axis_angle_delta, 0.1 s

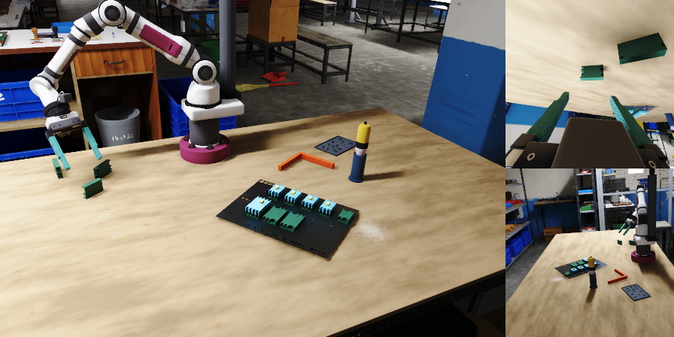R 118 -388 100, 66 26 -71, -36 93 1, 80. Camera 1222 -380 621, -80 37 -47, 41 91 2

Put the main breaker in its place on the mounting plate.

position: 0.0 0.0 -0.7; rotation: 0.00 0.00 1.00 2.0; gripper: 7.2
